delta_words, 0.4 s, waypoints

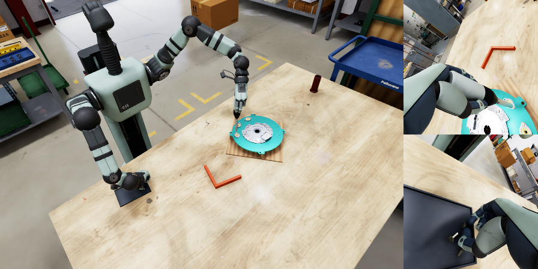R -340 978 635, 0 100 0, 10 0 99, 3, tips 15 28 91, 15 51 92, 5 36 62, -8 34 56. L 116 769 898, -4 100 -4, 2 4 100, 27, tips 14 -19 104, 20 -59 105, 5 -58 105, -9 -36 47. Base. Camera 983, -5 72 69, 100 7 0

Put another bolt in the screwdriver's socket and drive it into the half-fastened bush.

R down 2 tipaway 0 close 3t501506498i501495498m500500498r500500498 L up 1 close 15t502471489i498516495m500513495 B500500500
